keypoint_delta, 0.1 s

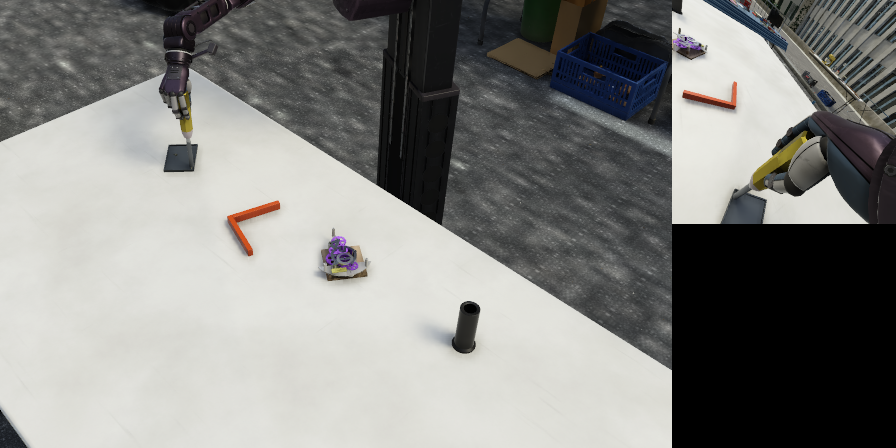R -362 991 1514, 6 99 -12, -15 -11 -98, 21, tips 12 13 104, 20 45 105, 5 47 105, -8 36 47, -18 35 42. Base. Camera 1164, 0 66 75, 100 -1 0

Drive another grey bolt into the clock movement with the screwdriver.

R498499498498499485503503514t500513498i499496499m500492496r500500500l500499501 B500500500
